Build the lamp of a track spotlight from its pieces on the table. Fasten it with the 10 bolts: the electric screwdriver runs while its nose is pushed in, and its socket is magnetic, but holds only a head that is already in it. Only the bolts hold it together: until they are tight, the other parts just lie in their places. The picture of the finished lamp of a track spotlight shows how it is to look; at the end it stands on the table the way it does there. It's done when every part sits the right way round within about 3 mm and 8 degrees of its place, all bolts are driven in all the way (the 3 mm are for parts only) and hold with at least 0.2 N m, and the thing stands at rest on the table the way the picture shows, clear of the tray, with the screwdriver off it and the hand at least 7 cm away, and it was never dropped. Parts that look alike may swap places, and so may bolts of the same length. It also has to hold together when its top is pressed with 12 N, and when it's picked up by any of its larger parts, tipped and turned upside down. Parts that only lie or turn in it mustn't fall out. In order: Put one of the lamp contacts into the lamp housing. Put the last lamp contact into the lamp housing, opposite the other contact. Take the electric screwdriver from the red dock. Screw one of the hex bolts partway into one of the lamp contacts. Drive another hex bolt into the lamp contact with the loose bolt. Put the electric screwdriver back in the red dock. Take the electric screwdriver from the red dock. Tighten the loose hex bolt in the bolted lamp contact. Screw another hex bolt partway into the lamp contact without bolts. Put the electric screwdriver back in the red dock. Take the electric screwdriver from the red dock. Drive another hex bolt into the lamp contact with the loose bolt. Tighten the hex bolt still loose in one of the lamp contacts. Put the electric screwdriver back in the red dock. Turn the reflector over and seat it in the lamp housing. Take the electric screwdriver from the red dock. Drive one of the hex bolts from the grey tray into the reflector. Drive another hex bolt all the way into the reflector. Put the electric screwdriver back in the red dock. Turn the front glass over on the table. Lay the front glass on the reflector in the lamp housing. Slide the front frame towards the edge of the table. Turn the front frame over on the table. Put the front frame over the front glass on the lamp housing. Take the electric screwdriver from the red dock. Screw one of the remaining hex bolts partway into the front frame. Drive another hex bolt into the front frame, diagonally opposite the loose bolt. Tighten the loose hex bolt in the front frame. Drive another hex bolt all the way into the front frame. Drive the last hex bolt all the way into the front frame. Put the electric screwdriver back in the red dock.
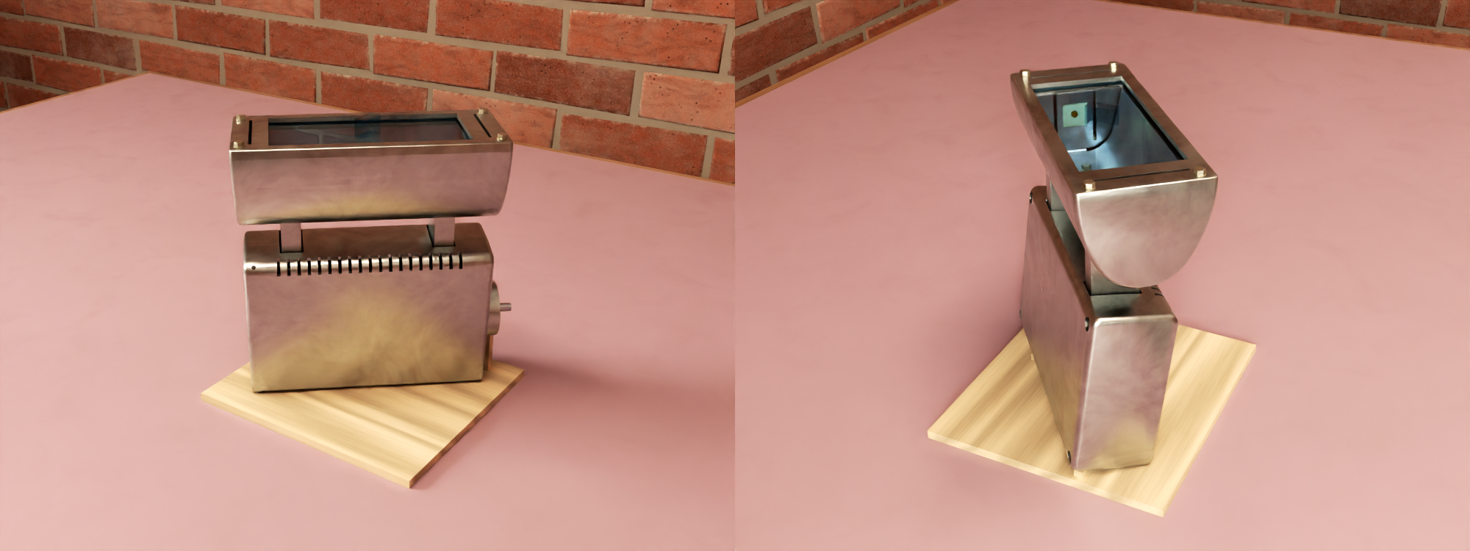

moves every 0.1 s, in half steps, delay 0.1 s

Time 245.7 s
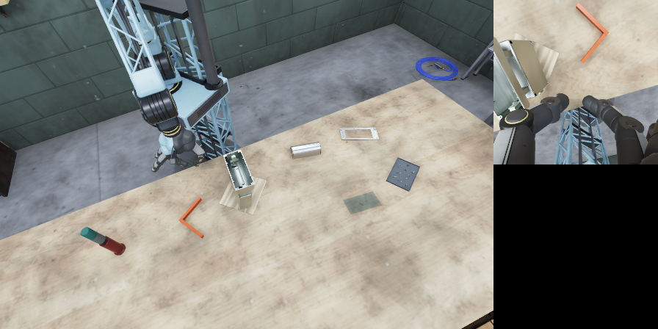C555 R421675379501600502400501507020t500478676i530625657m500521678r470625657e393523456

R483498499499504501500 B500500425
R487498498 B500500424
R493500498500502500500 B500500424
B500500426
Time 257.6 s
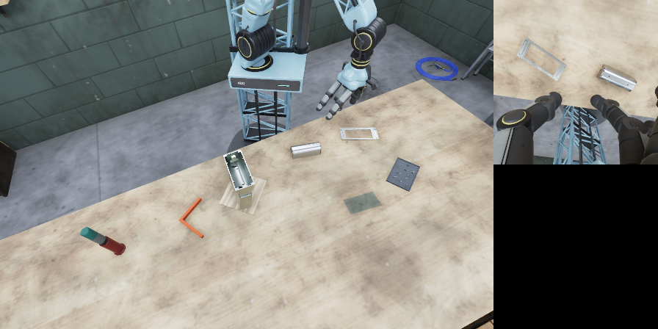C555 R587674444500600502412501453078t500449683i530609668m500550684r470609668e523524494

Rm500527495
Rt500484495m500515496
Rt500491496m500509497
hold
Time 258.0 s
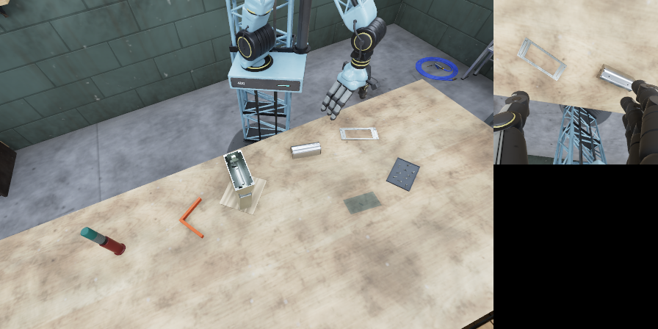C555 R587674444500600502412501453153t500410677i530592678m500588679r470591678e523524494

Rt500498499
hold
hold
hold
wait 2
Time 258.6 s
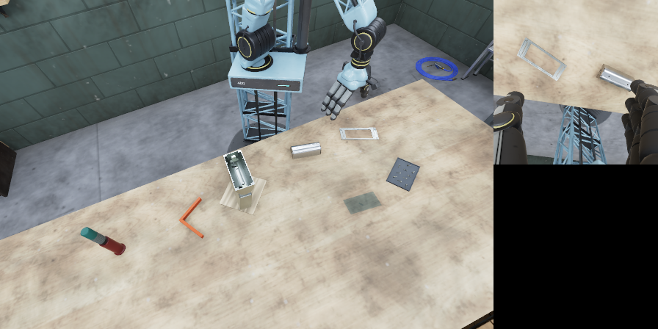C555 R587674444500600502412501453153t500407676i530591678m500590678r470591678e523524494

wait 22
R499500496500498500500t500501500i500498500r500499500
R496500487499494501500
R492502474500486503500i500499500
R490504460500478506500t500504502i500498501m500497501r500498501
R485506446500472508500t500511504i500494502m500494502r500494502
